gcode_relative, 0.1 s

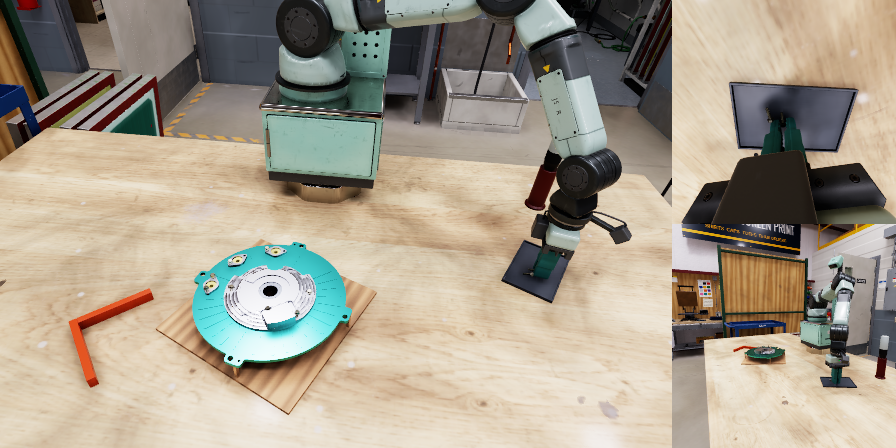R 270 466 16, 0 -1 -100, -96 27 0, 8. Camera 916 107 600, -78 -6 -62, -11 99 3

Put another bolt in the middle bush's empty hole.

G91 G1 X1.2 Y-3.0 Z7.5 A0.0 B0.0 C0.5 S0.1
